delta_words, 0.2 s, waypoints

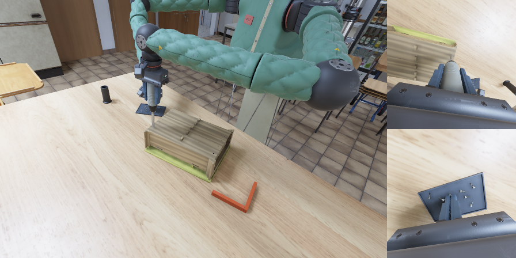R -173 603 895, 0 100 0, -98 0 18, 2. L -119 384 636, -1 100 -1, -88 -1 47, 37. Base. Camera 621, 6 63 78, 100 -9 0

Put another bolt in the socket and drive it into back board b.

R left 1 up 19 near 1 tipnear 2 ccw 1 close 1 L left 1 down 3 tipaway 0 close 10 B500500500
